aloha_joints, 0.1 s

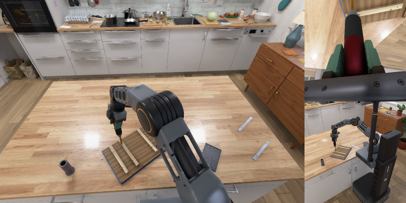R joints -29 47 74 17 61 76, 521 316 220, -15 22 -97, -83 -56 0, 35. Torso joints 555. Base. Camera 23 161 829, 73 -5 -68, -7 -100 0
[-0.514, 0.825, 1.292, 0.300, 1.062, 1.331, 0.37, 0.555, 0.000, 0.000, 0.000]

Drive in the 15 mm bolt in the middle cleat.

[-0.514, 0.825, 1.295, 0.299, 1.060, 1.331, 0.27, 0.556, 0.000, 0.000, 0.000]
